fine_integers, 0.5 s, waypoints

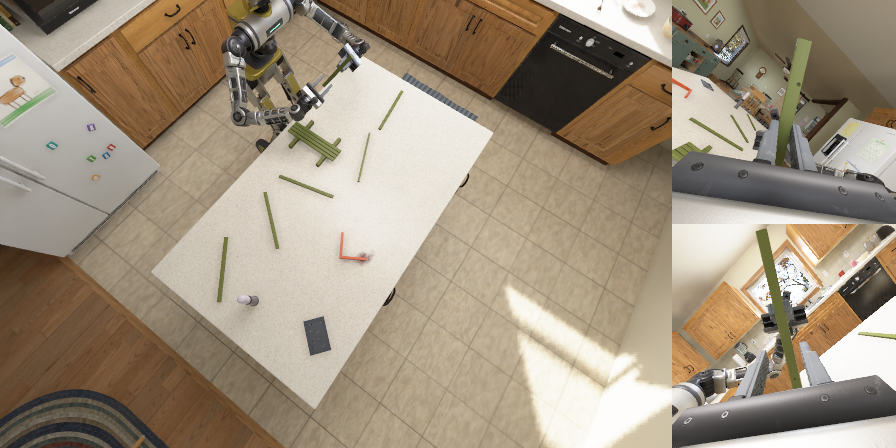R 467 -60 283, 9 98 15, 87 0 -50, 44. L 500 13 335, 13 -97 22, -87 0 50, 17. Base. Camera 1098 -901 1364, -15 26 -95, 80 59 4
46655,-5962,28310,-13165,-6816,-9287,4359,50047,1253,33523,12721,-6137,9759,1658,0,0,0

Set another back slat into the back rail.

46727,-5023,28207,-13167,-6831,-9248,4359,50041,1254,33551,12660,-6109,9763,0,-1,-4,-3
